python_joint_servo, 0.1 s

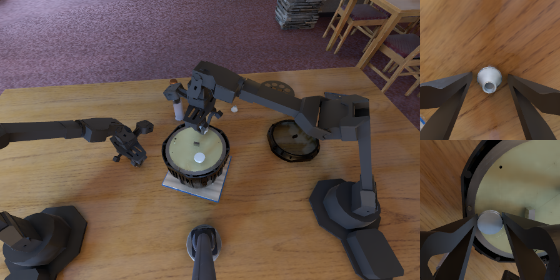R joints 60 32 52 1 96 -1, 309 -27 177, -2 1 -100, -87 48 2, 31. L joints 43 11 120 0 50 -1, 310 236 13, 0 0 -100, 69 73 -1, 46. Head -6 54. Camera -87 -8 659, 59 -6 -81, -10 -99 0
right.servo_j([1.050, 0.562, 0.904, 0.019, 1.679, -0.014])
right.gripper.move(0.031)
left.servo_j([0.749, 0.188, 2.090, 0.007, 0.866, -0.013])
left.gripper.move(0.046)
head.move(-0.104, 0.942)

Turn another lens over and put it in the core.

right.servo_j([1.050, 0.561, 0.906, 0.019, 1.678, -0.014])
right.gripper.move(0.029)
left.servo_j([0.749, 0.188, 2.091, 0.007, 0.864, -0.014])
left.gripper.move(0.042)
